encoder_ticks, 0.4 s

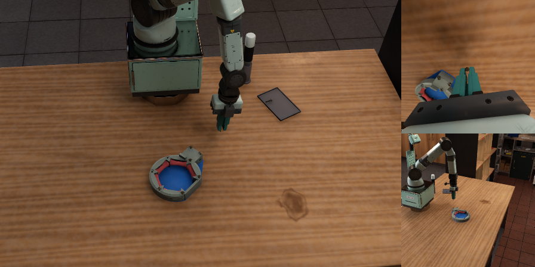R joints -35 43 6 130 -56 14 92, 288 174 87, 8 -10 -99, -6 99 -11, 8. Camera 1486 -98 1429, -65 11 -75, 12 99 4
1652,2533,2114,3529,1405,2202,3090,8

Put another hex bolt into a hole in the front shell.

2021,2596,2315,3422,1591,2396,2610,0
